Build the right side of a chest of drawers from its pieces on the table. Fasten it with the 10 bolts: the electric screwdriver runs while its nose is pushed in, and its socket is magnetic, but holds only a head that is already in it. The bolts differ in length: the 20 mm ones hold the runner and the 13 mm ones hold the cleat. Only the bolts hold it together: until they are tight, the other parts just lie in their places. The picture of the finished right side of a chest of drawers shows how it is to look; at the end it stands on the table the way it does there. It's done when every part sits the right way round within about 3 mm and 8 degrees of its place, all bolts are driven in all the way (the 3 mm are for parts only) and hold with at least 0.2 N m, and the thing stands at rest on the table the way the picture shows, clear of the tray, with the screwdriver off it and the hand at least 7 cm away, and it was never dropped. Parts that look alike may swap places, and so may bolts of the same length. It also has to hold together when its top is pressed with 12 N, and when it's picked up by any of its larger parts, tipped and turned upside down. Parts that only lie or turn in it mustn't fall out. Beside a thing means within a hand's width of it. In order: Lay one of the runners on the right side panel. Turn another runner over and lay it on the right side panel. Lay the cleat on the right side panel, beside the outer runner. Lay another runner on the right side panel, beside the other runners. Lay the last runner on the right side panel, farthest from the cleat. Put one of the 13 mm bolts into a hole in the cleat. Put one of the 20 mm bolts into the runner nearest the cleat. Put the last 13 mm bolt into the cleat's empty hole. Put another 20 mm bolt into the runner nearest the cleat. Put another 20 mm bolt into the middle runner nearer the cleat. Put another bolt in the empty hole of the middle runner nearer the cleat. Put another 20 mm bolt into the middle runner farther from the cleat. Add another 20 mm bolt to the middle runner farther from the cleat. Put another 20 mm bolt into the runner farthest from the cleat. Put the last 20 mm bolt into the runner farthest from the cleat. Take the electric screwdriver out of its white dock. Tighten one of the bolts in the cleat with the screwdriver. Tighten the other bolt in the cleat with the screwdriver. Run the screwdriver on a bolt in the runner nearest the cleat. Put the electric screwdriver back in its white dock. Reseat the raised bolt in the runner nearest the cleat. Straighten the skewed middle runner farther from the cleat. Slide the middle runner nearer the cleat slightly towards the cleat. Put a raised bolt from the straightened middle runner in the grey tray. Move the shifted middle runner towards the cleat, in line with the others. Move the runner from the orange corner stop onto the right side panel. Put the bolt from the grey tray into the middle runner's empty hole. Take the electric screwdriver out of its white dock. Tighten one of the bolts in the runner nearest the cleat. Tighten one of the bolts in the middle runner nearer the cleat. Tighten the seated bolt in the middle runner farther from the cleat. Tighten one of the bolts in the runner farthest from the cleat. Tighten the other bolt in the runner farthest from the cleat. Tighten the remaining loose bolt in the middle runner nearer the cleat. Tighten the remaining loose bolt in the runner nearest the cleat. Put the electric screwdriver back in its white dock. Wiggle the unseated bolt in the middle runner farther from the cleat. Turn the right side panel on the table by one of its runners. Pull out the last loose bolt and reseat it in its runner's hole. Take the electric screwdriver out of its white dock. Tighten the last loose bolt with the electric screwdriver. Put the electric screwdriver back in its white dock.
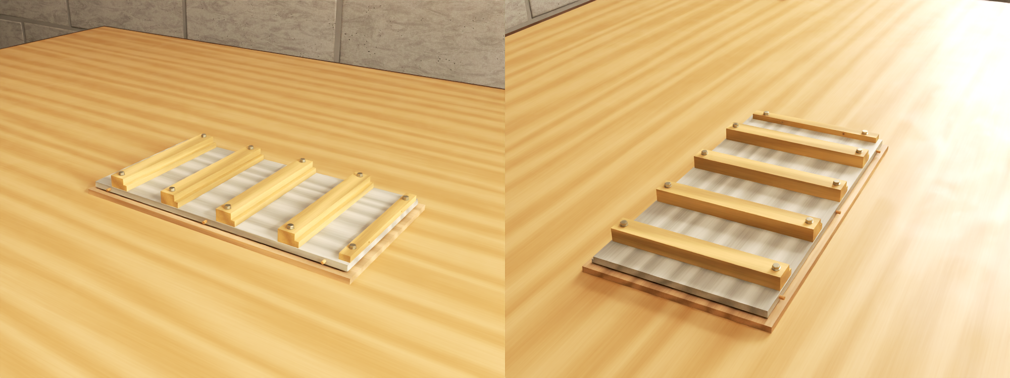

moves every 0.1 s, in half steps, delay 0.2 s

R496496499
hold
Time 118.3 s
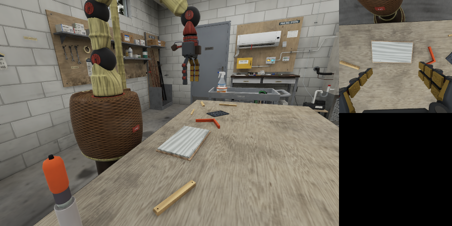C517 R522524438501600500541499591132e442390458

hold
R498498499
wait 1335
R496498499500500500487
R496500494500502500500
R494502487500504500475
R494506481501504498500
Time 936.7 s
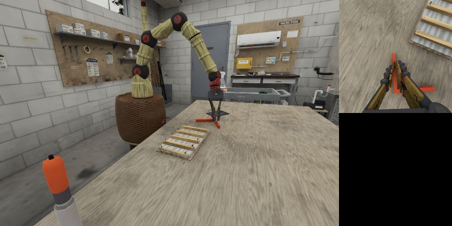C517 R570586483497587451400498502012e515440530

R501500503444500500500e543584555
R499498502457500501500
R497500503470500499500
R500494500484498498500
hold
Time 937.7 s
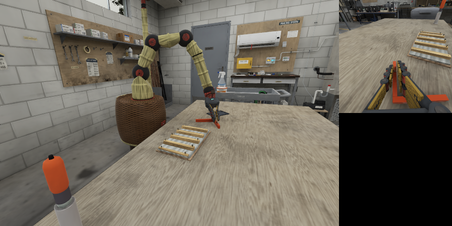C517 R571586484497551414400499502012e525458543

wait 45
R498498499500502500500
R499500497
R499504497500504500500
R499508497500504500500
R499510497
R496510499
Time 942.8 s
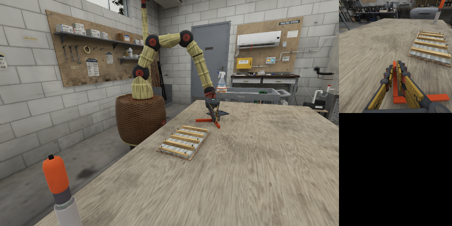C517 R571587484496551414400499504012e526459543

R496506499
hold
hold
R496502499500500500495
hold
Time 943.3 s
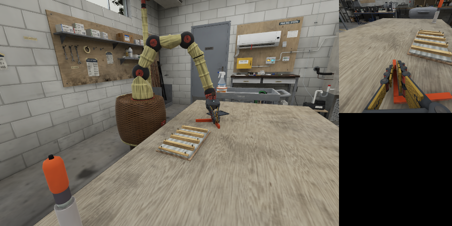C517 R571589484495550414400499505012e527461543

hold
hold
hold
hold
hold
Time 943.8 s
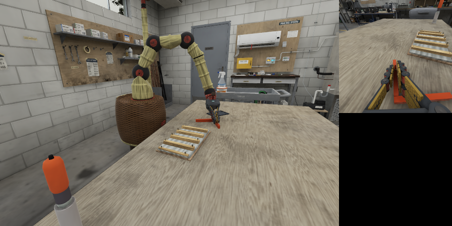C517 R571589484495550414400499505007e528461543

hold
R497500501502502501497
hold
hold
hold
hold
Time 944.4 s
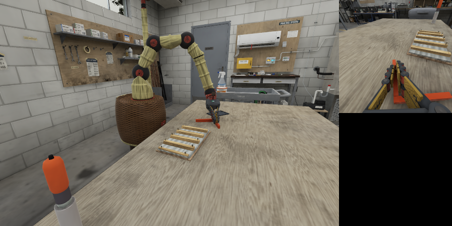C517 R571589484494550414400498506006e528461543

hold
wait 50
R498498499
R498494499
R496486499503500499500
R492474493507500498500
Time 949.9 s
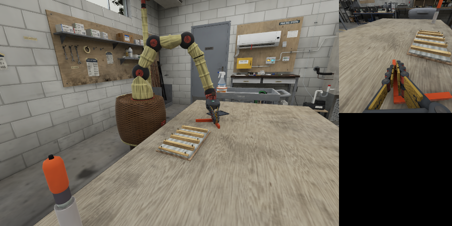C517 R571589484494550414400498506006e528461543

R487464482513500499500
R480454469524500498500
R470452454535500498500
R462454443548502499500
R457462434556502500500
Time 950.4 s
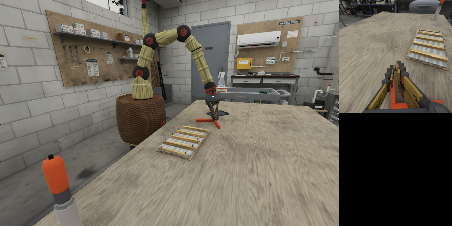C517 R568582479495561421400499505006e521451539

R454474429560502499500
R454486429558502499500
R459492433555500497500
R461496438550500498500
R461500440548502499500
